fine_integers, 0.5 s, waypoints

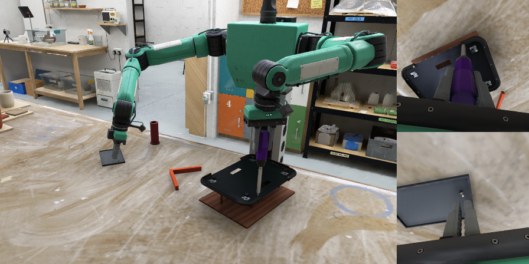R 662 -418 35, 20 -15 -97, 62 79 1, 6. L 721 242 262, -4 -3 -100, 65 -76 0, 29. Base. Camera 1539 510 650, -80 -47 -38, -51 86 1
66206,-41771,3485,9474,27331,-1148,580,72096,24248,26235,29378,10763,-692,2863,0,0,0

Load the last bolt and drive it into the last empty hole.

66188,-41535,1850,9644,27218,-1260,1580,72036,24159,25299,29369,10758,-682,0,0,12,0
